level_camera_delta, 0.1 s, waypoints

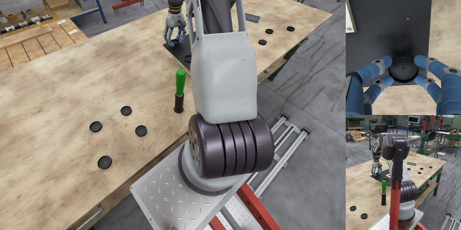R 10 485 784, 0 100 0, -84 0 -54, 34, tips 19 -25 146, 18 25 146, -18 26 146, -18 -25 146. Base. Head -40 58. Camera 601, 0 85 52, 100 0 0

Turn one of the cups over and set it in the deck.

R522497457500507500485t500508498i500490497m500488497r500511497
